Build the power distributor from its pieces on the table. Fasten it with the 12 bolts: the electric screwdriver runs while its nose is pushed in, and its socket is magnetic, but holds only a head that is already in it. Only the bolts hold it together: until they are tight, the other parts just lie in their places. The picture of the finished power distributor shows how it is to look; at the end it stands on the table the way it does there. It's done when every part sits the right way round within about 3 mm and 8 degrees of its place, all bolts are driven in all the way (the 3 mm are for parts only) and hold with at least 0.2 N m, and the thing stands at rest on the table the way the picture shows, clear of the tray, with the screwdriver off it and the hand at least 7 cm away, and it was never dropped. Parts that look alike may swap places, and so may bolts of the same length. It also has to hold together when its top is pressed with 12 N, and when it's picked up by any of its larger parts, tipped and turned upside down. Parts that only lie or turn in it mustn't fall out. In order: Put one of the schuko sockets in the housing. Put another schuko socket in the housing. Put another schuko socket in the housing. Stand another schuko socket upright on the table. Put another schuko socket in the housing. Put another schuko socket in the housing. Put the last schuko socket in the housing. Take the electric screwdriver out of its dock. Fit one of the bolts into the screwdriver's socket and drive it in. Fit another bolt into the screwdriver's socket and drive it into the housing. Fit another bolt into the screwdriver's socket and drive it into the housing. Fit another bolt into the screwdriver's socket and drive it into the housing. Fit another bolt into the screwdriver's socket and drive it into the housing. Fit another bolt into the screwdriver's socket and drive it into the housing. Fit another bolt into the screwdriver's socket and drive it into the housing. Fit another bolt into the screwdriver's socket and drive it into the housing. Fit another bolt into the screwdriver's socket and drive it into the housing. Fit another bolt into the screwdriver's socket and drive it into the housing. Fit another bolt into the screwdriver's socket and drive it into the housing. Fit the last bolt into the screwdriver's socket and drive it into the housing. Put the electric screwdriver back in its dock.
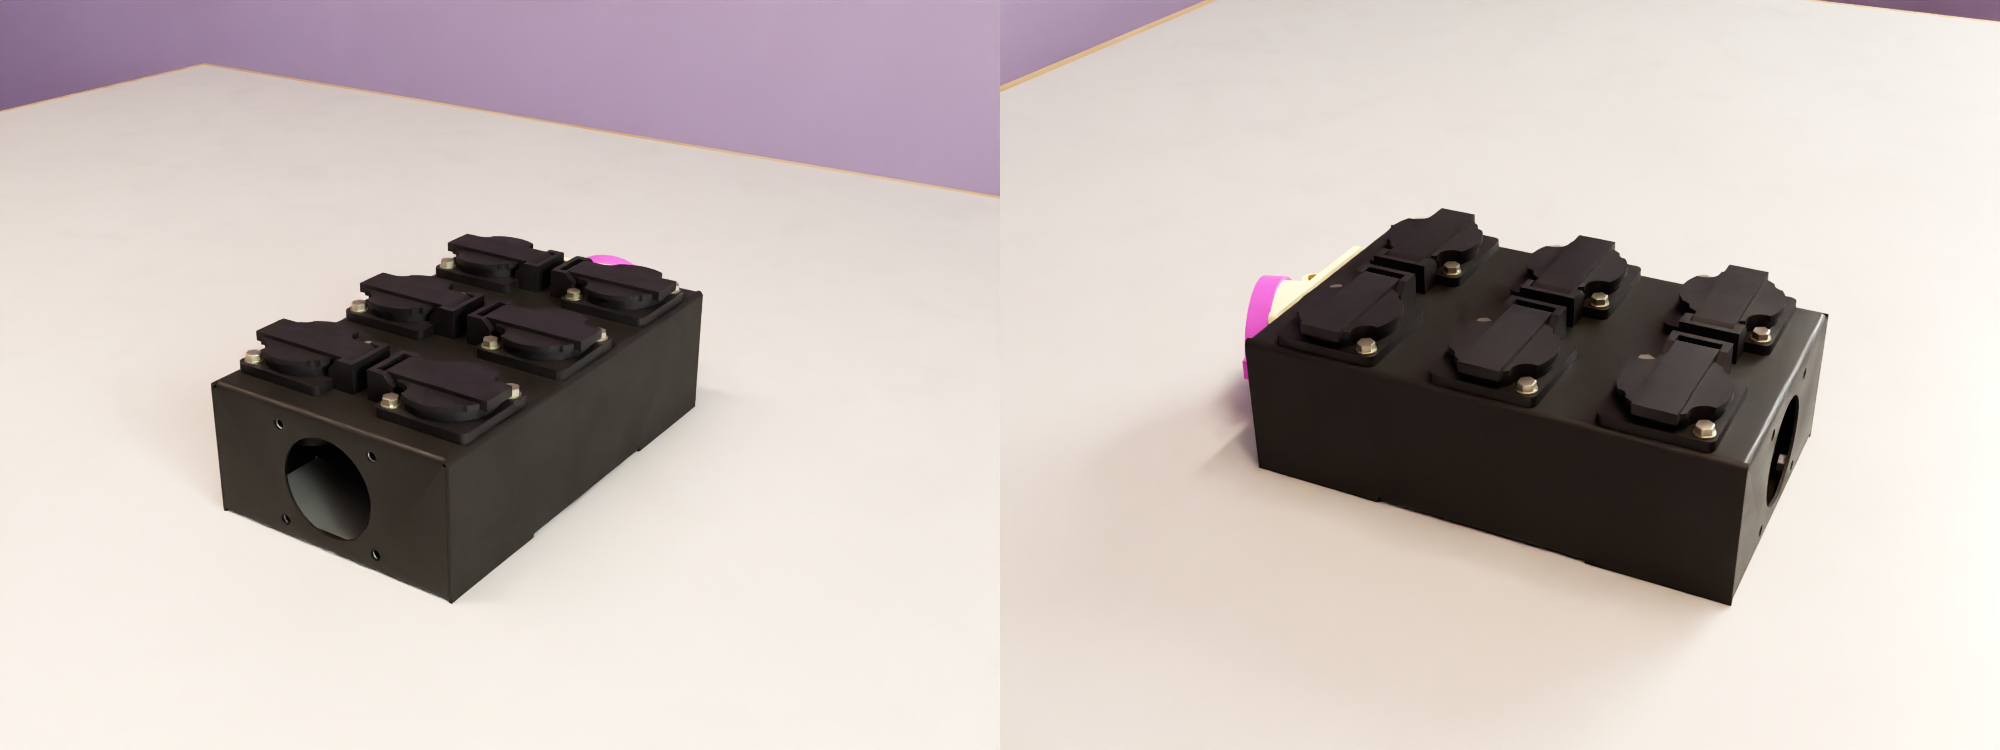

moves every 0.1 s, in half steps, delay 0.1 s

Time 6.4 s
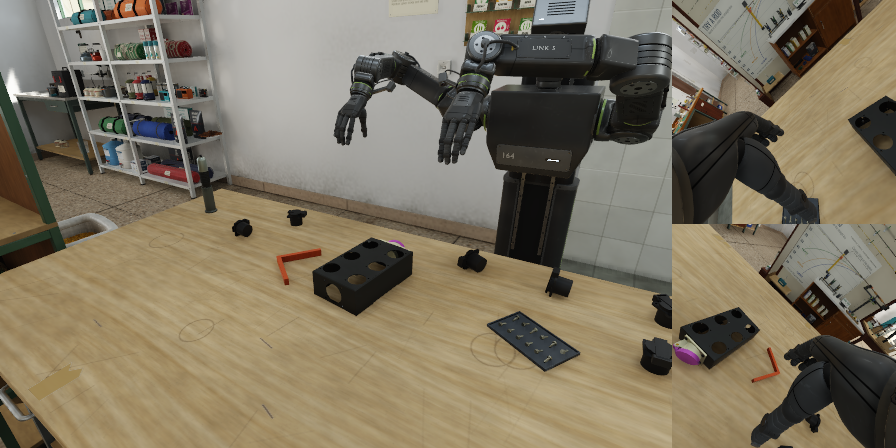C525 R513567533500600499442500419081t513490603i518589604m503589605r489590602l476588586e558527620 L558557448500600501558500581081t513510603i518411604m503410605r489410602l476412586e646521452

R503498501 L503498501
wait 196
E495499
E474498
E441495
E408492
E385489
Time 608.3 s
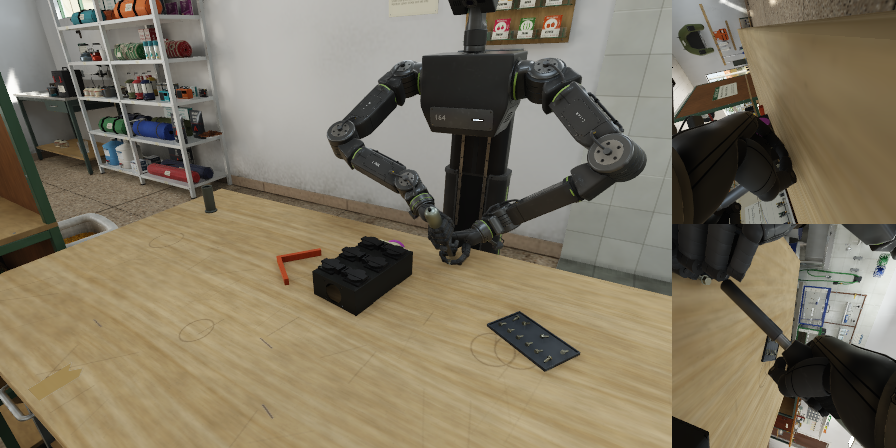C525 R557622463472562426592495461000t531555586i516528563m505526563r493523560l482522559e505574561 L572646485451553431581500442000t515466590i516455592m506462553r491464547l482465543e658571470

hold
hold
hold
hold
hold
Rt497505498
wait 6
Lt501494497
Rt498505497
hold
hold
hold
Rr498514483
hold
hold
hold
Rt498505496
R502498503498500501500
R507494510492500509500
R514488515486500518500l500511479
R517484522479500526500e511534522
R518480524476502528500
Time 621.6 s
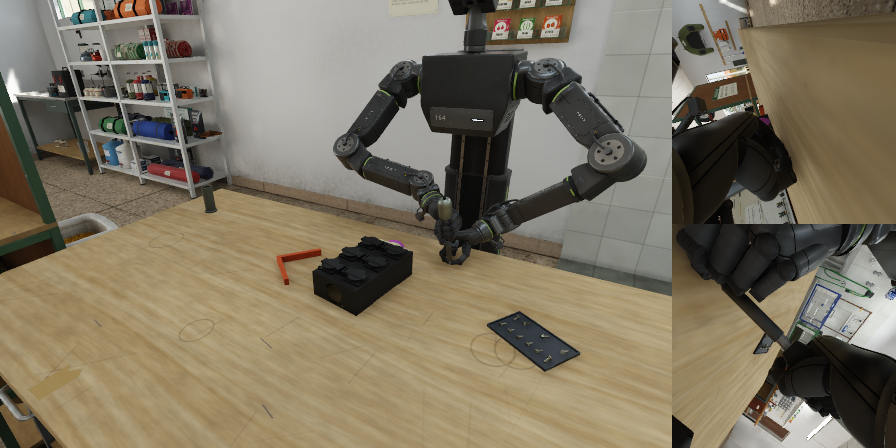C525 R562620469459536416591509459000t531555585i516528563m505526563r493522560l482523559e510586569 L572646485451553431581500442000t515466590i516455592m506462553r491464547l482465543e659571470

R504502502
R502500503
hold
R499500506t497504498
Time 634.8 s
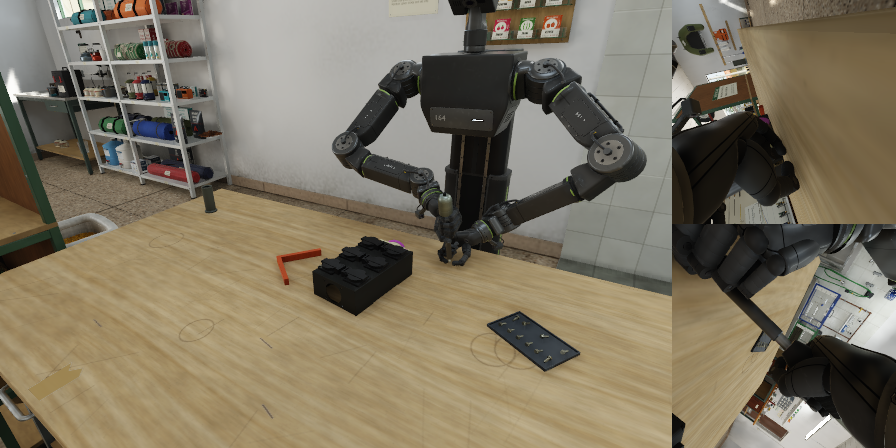C525 R561616468459535416591510459000t531555585i516528563m505526563r493522560l482523559e508583567 L572645485451553431581500442004t515472590i515449592m505463562r491466555l482467548e659571470

R464428482498504501500 L514458499508484497500l500500501
R452412486497508502500 L518468477517468492500l500500501
R440398493494512505500e458438497 L520478450527448490500l500500501
R425402496492516506500 L525486429536432488500
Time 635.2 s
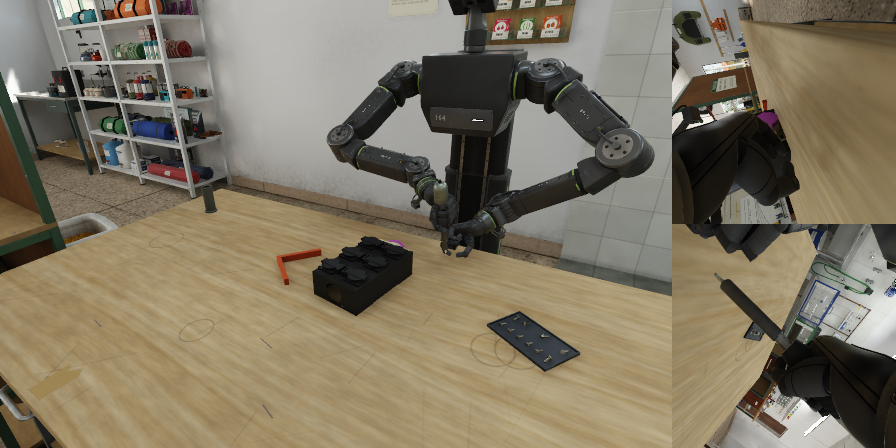C525 R555604465456534417590510457000t531555585i516528563m505526563r493522560l482523559e503574565 L575639484460559430587501452004t515472590i515449592m505463562r491466555l482467549e663567469

R409420498490518507500 L526492421540426490500l501500501e500478490
R394448499490522510500 L528494417542422493500
R382472498488526511500 L529492411542422499500
R373490497490528513500 L529492409542422503500
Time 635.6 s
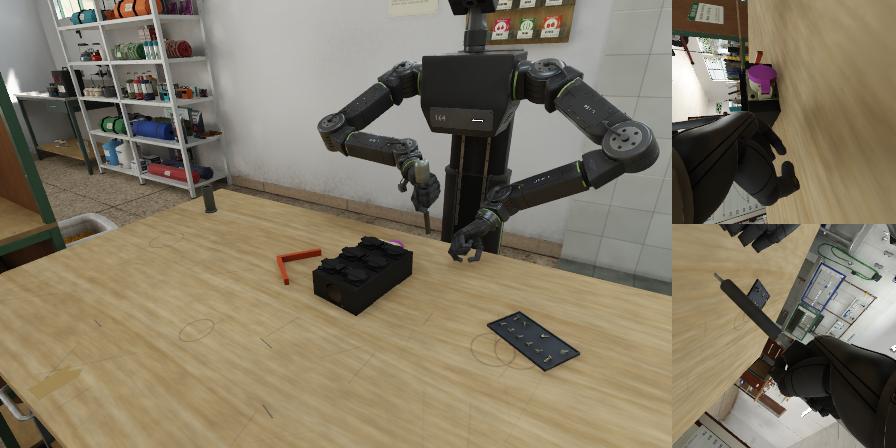C525 R539591464446527420584511447000t531555585i516528563m505526563r493522560l482523559e497568569 L581639470493577436600503493004t515472590i515449592m505463562r491466556l482467550e664563468

R371498494488528514500 L531490407543422508500
R368500493489528516500e492502526 L532492409543422511500e511476494
R369502495491530514500 L533492411541422515500
R379502498492526513500 L535494409537422520500
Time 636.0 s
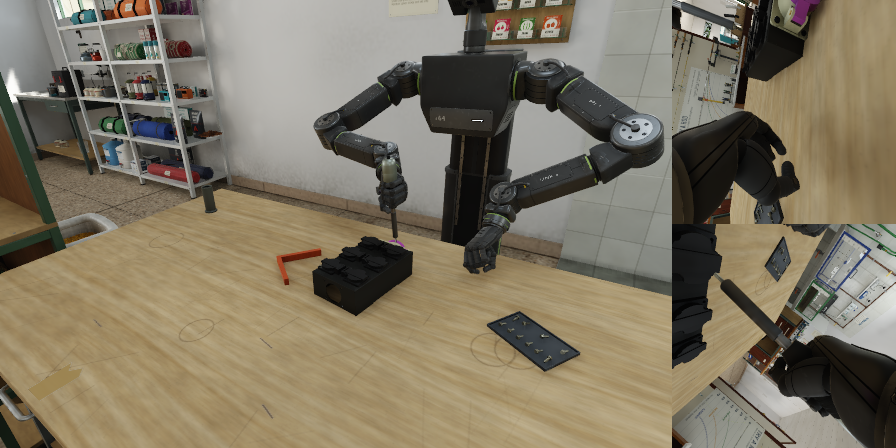C525 R513591463430516430572514432000t531555585i516528563m505526563r493522560l482523559e495569575 L587638453515592463590503544004t515472590i515449592m505463562r491466556l482467550e666560467

R400502500493522510500 L536494411533422525500
R432500503496514508500 L537494413530422530500
R465500503498508504500 L540496413527424533500e517494502
L540498413525424537500
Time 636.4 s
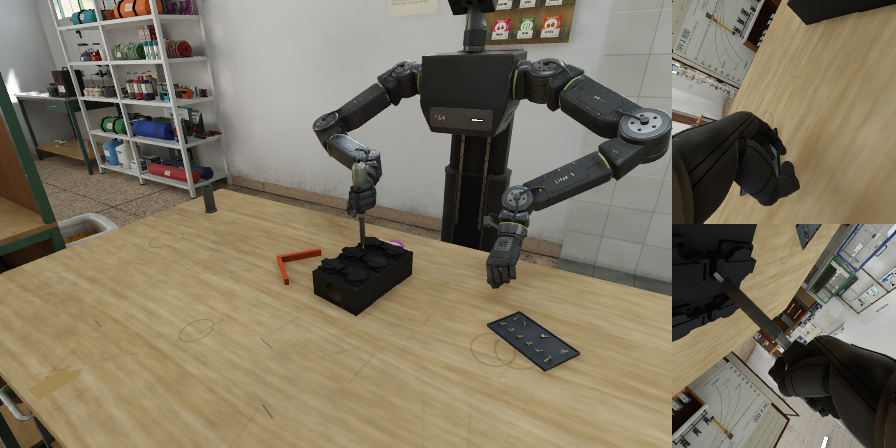C525 R500591462423510437564515425000t531555585i516528563m505526563r493522560l482523559e495570577 L593638441512598486565503576004t515472590i515449592m505463562r491466556l482467550e670558468

L540496413521424539500
R501496502 L541496415517422540500
L542496416513422540500
L541498417507422542500
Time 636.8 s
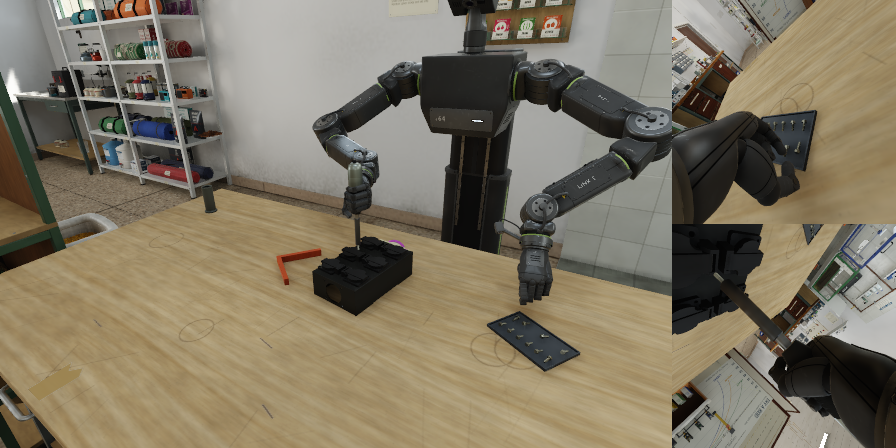C525 R499591462423510437563515424000t531555585i516528563m505526563r493522560l482523559e495570577 L599638424490599501519501598004t515472590i515449592m505463562r491466556l482467550e672559469

L541500417501424542500e496514505
L535506429499434536500
L525512449497450527500
L514516472498470517500
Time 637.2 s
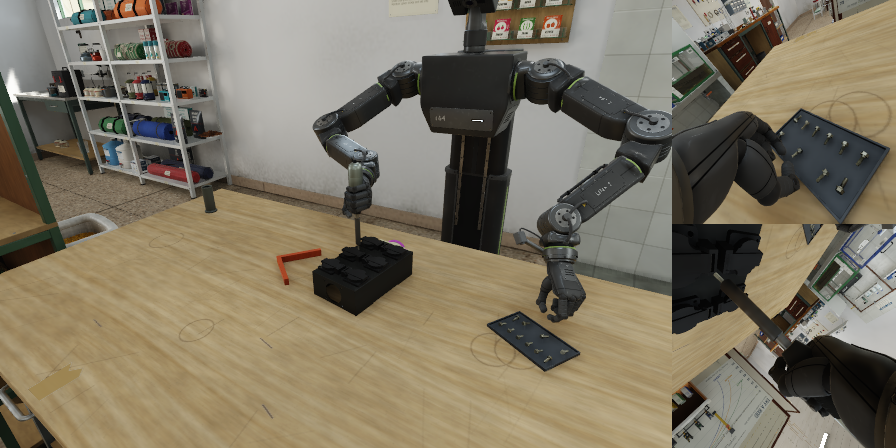C525 R499591462423510437563515424000t531555585i516528563m505526563r493522560l482523559e495570577 L604638412471595495482500598004t515472590i515449592m505463562r491466556l482467550e672561470

L507512490
L503506498
hold
hold
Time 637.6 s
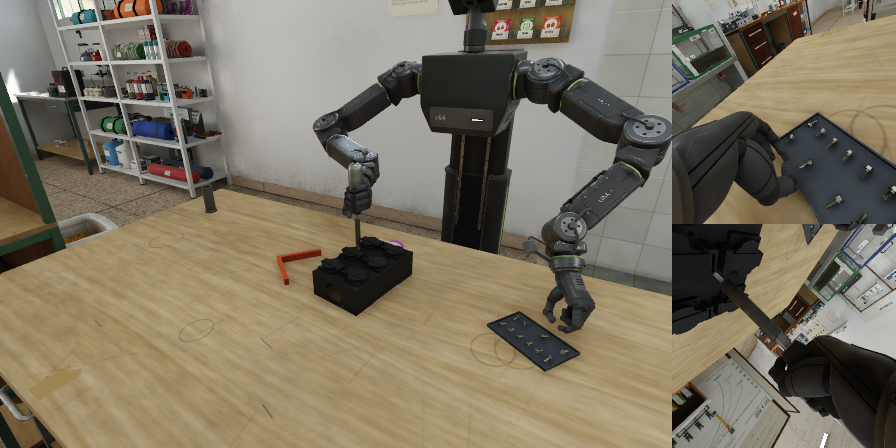C525 R499591462423510437563515424000t531555585i516528563m505526563r493522560l482523559e495570577 L606641410466594491473500596004t515472590i515449592m505463562r491466556l482467550e671563470

hold
hold
hold
hold
hold
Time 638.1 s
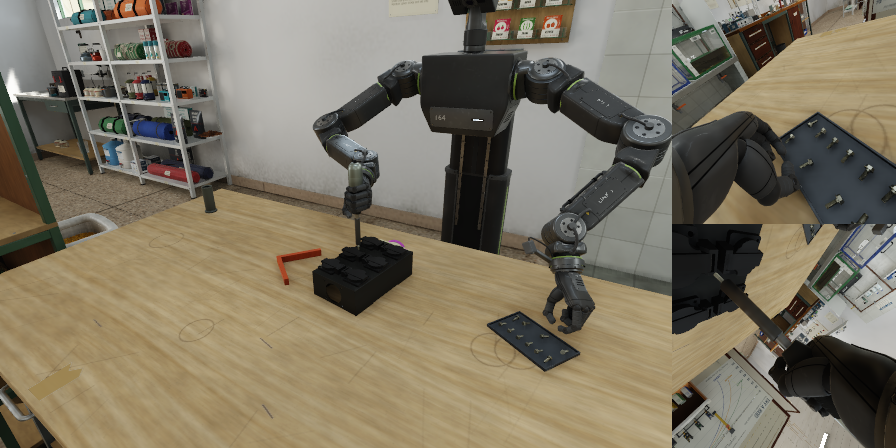C525 R499591462423510437563515424000t531555585i516528563m505526563r493522560l482523559e495570577 L606641410466594491473500596004t515472590i515449592m505463562r491466556l482467550e671563470

hold
hold
hold
hold
hold
Rr499514482
hold
hold
hold
hold
hold
hold
Rr498514482
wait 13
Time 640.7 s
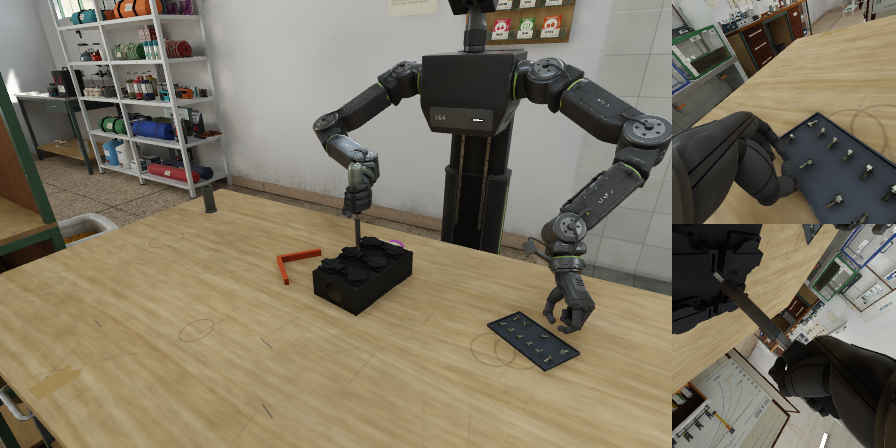C525 R499591462423510437563515424000t531555585i516528563m505526563r493522560l482523559e495570577 L606641410466594491473500596004t515472590i515449592m505463562r491466556l482467550e671563470

hold
hold
Rl500511478
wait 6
Rl499510479
hold
hold
hold
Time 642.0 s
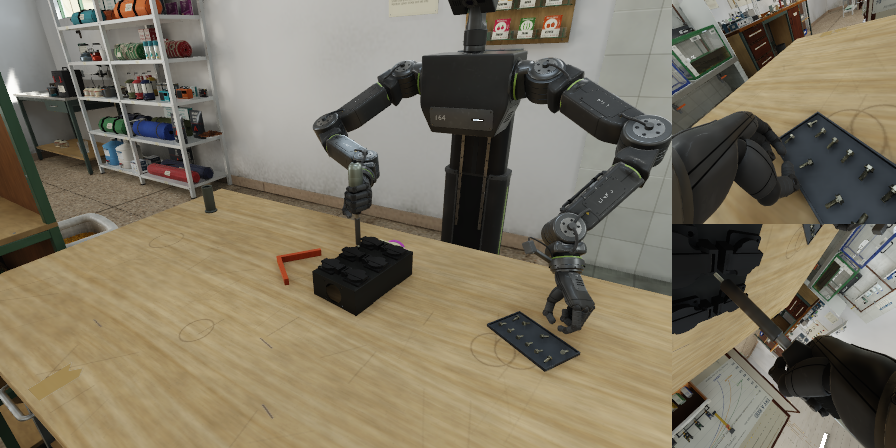C525 R499591462423510437563515424000t531555585i516528563m505526563r493522560l482522559e495570577 L606641410466594491473500596004t515472590i515449592m505463562r491466556l482467550e671563470

hold
hold
hold
hold
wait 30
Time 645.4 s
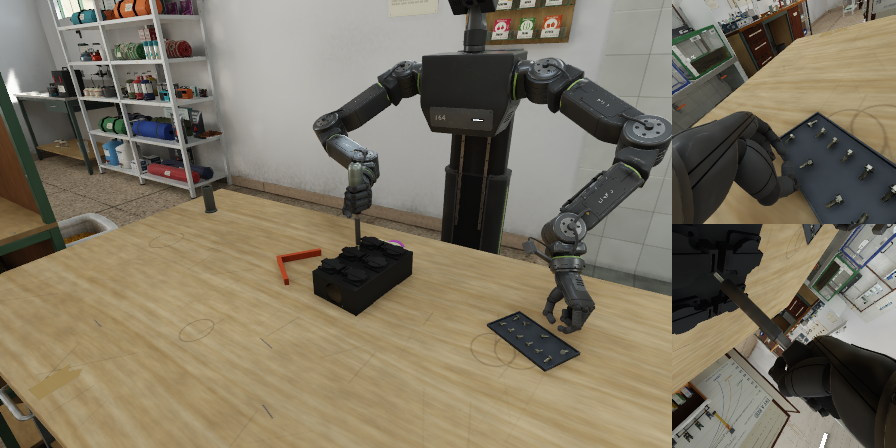C525 R499591462423510437563515424000t531555585i516528563m505526563r493522560l482522559e495570577 L606641410466594491473500596004t515472590i515449592m505463562r491466556l482467550e671563470

hold
Rr498514481
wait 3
R499498498500500503500
R491498484498502511500
R485500469498502521500
R478502457499504528500i501509483
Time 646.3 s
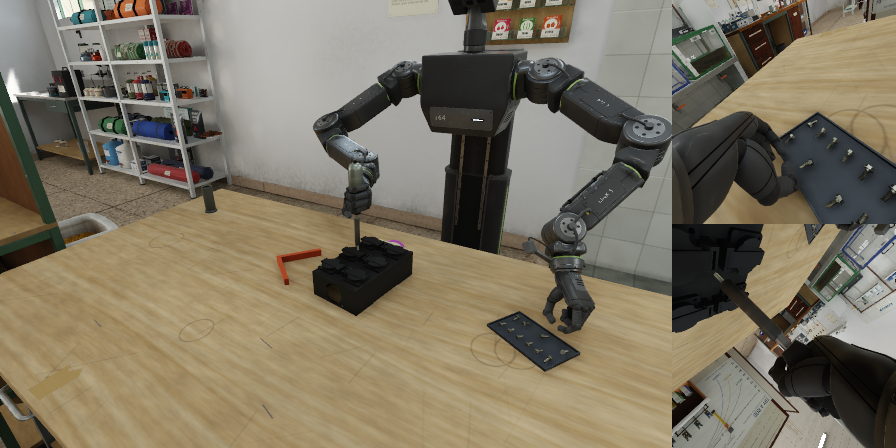C525 R498591461422506438562517424000t531555585i516528563m505526563r493522560l482522559e496571575 L606641410466594491473500596004t515472590i515449592m505463562r491466556l482467550e671563470

R479506458500502530500e521502454
R486514471
R493520488501500512500r499514482
R499516498
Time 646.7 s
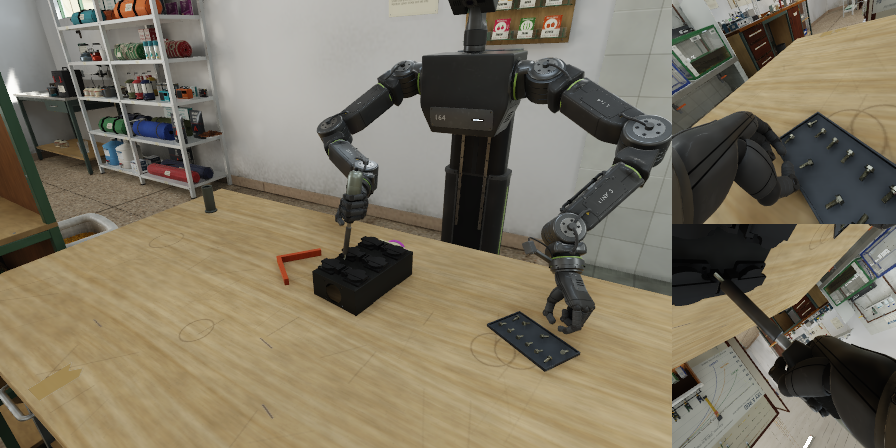C525 R495592454421494439558526423000t531555585i516528563m505526563r493522560l482522559e499572569 L606641410466594491473500596004t515472590i515449592m505463562r491466556l482467550e671563470

R500508503i502509483
R500502503
Rr498514482
R500500503
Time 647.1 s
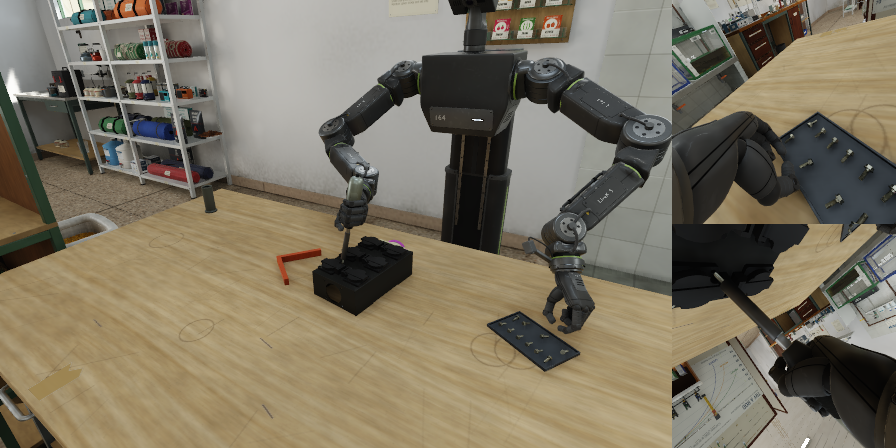C525 R495595454421493438558527423000t531555585i516528563m505526563r493522560l482522559e500573569 L606641410466594491473500596004t515472590i515449592m505463562r491466556l482467550e671563470

Rm499513485
hold
hold
hold
Rm500512484
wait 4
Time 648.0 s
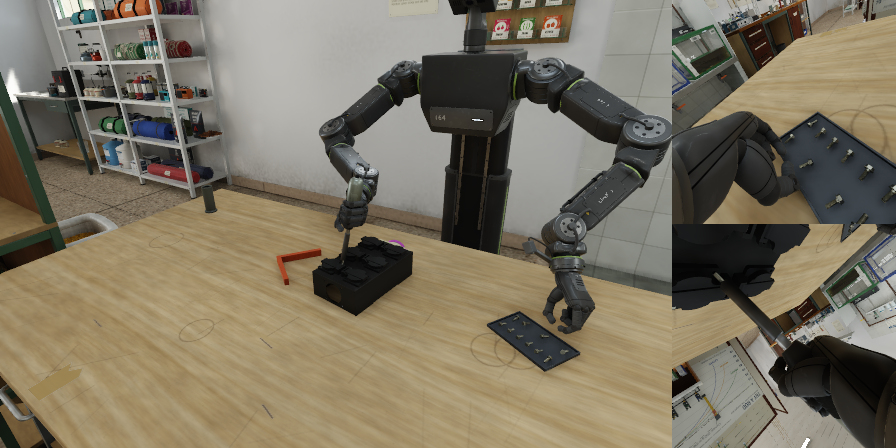C525 R495595454421493438558527423000t531555585i516528563m505526563r493523560l482522559e500573569 L606641410466594491473500596004t515472590i515449592m505463562r491466556l482467550e671563470

hold
hold
hold
hold
hold
Rm500512484
hold
hold
Rr499514483
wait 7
Rr498514482
hold
hold
hold
hold
hold
Ri502509483
hold
Rm500512483
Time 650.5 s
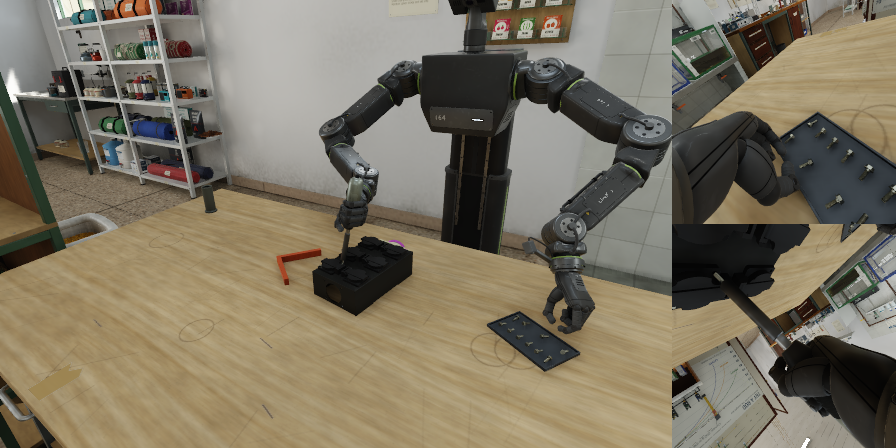C525 R495595454421493438558527423000t531555585i516528563m505526563r493522560l482522559e500573569 L606641410466594491473500596004t515472590i515449592m505463562r491466556l482467550e671563470

hold
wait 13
Rm500512484
hold
hold
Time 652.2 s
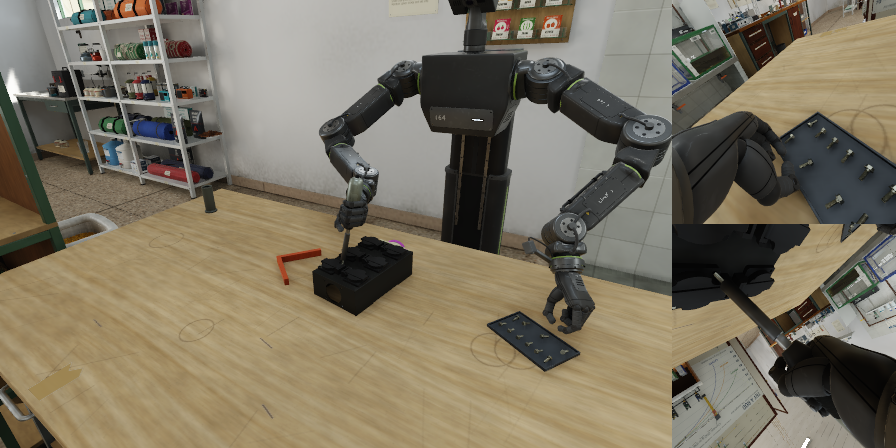C525 R495595454421493438558527423000t531555585i516528563m505526563r493522560l482522559e500573569 L606641410466594491473500596004t515472590i515449592m505463562r491466556l482467550e671563470

hold
hold
hold
hold
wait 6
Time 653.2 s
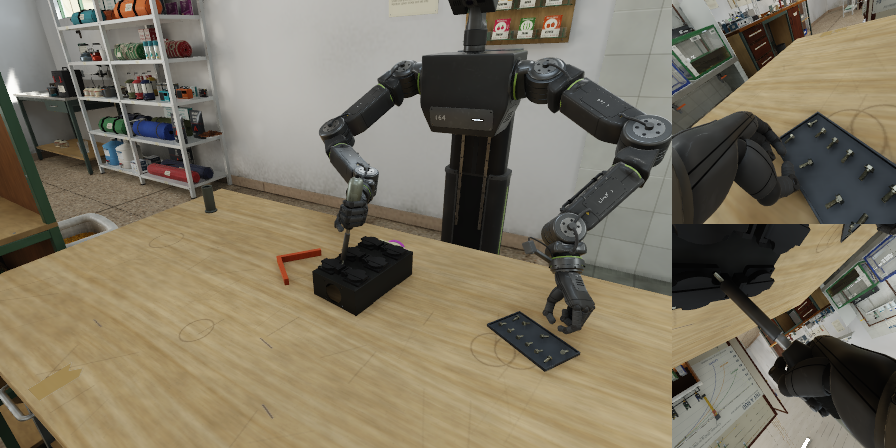C525 R495595454421493438558527423000t531555585i516528563m505526563r493522560l482522559e500573569 L606641410466594491473500596004t515472590i515449592m505463562r491466556l482467550e671563470

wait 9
Rm499512484
hold
hold
hold
hold
Rm500512484
hold
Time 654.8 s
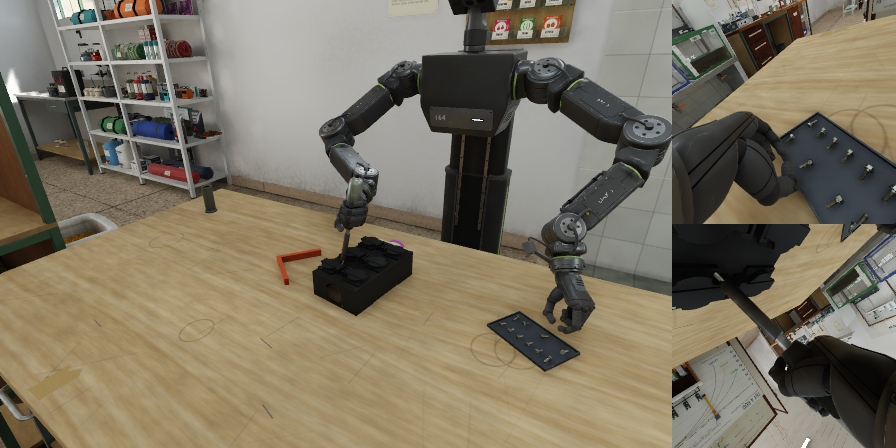C525 R495595454421493438558527423000t531555585i516528563m504526563r493522560l482522559e500573569 L606641410466594491473500596004t515472590i515449592m505463562r491466556l482467550e671563470

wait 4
Rl500511479
hold
hold
hold
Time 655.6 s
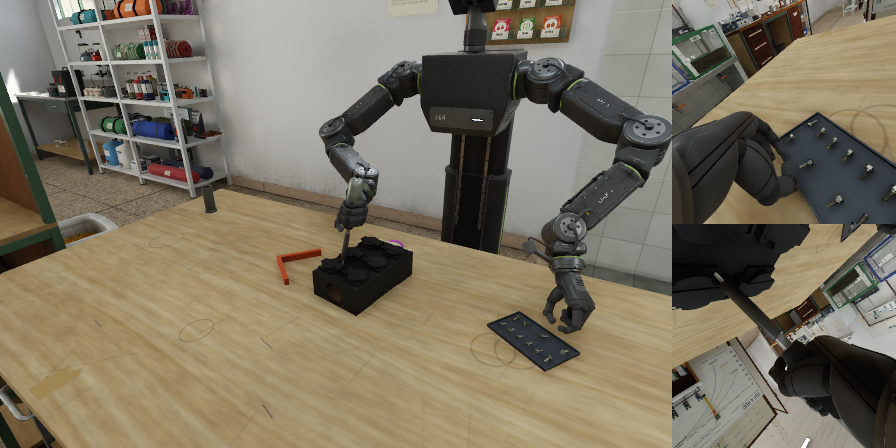C525 R495595454421493438558527423000t531555585i516528563m505526563r493522560l482522559e500573569 L606641410466594491473500596004t515472590i515449592m505463562r491466556l482467550e671563470

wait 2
Rl499510479
hold
R500498503m500512484
hold
R498500501
hold
R500502503
hold
R502500503
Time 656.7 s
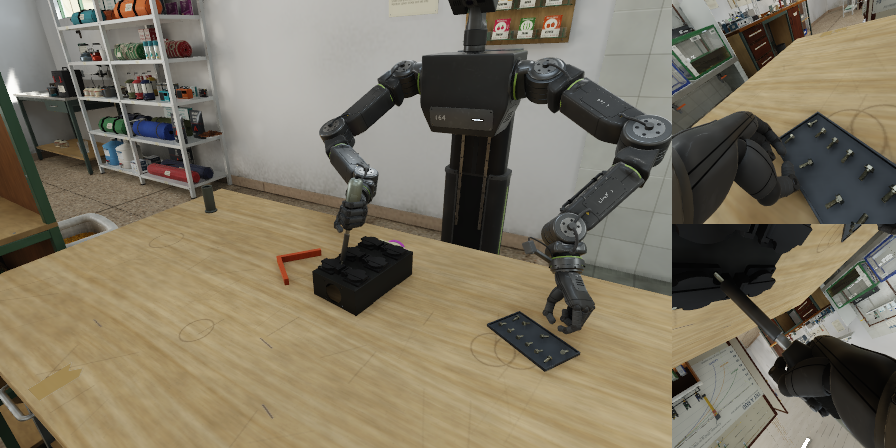C525 R495595454421493439558527423000t531555585i516528563m505526563r493522560l482522559e500573569 L606641410466594491473500596004t515472590i515449592m505463562r491466556l482467550e671563470

R504500505
R505500504
R505500504
R504502502500500497500
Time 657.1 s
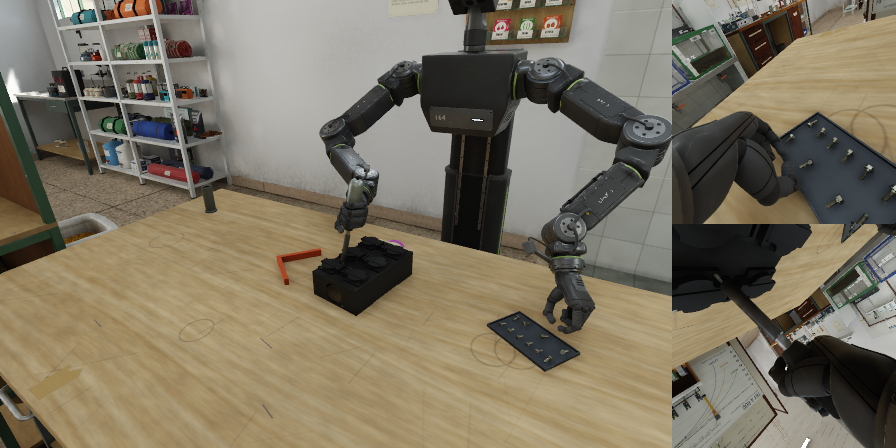C525 R495596454421493438558527423000t531555585i516528563m505526563r493522560l482522559e500574569 L606641410466594491473500596004t515472590i515449592m505463562r491466556l482467550e671563470

R497502502501500494500
R491504502502500489500
R482504503501500482500
R477504502500498477500
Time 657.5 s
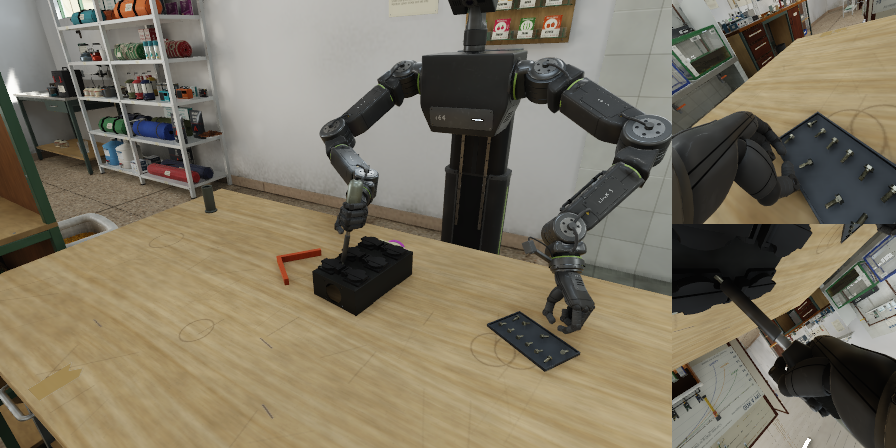C525 R494596453421495438559526423000t531555585i516528563m505526563r493522560l482522559e500573569 L606641410466594491473500596004t515472590i515449592m505463562r491466556l482467550e671563470

R474504502500498477500
R477500502500498477500
R482498503501500482500
R485500504501500484500
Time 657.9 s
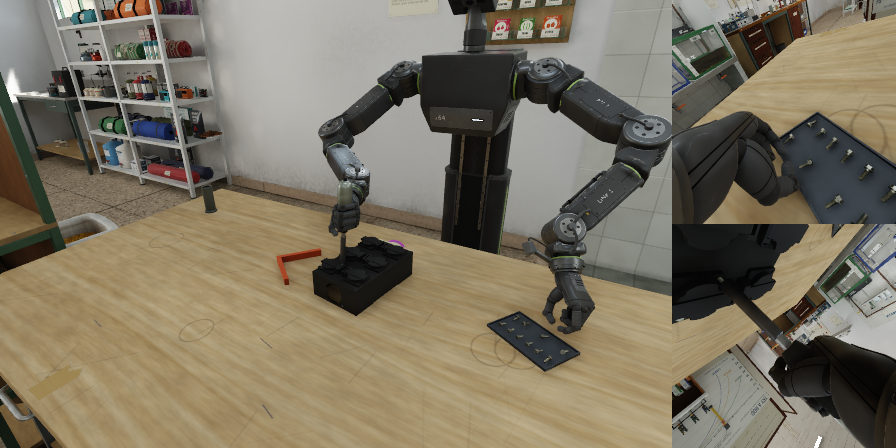C525 R490598453422506438562518424000t531555585i516528563m505526563r493522560l482522559e499572570 L605641410466594491473500596004t515472590i515449592m505463562r491466556l482467550e671563470

R490502503
R495502504
hold
hold
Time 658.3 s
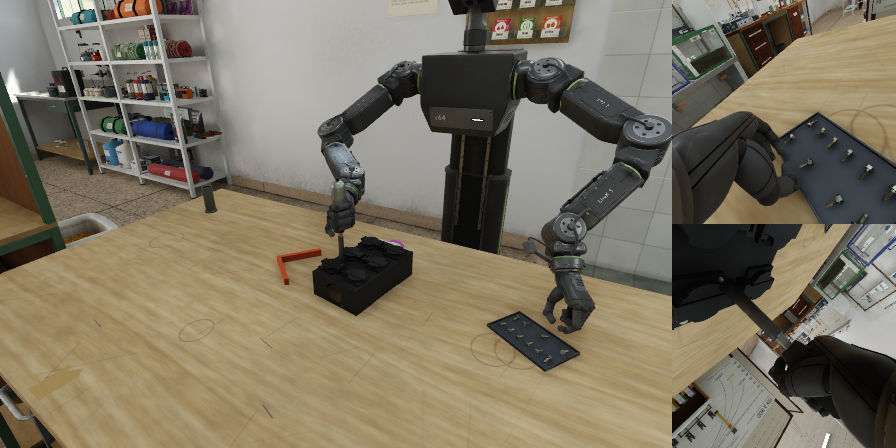C525 R489599453422509438563515424000t531555585i516528563m505526563r493522560l482522559e499572570 L606641410466594491473500596004t515472590i515449592m505463562r491466556l482467550e671563470

hold
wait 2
Re532552509
hold
hold
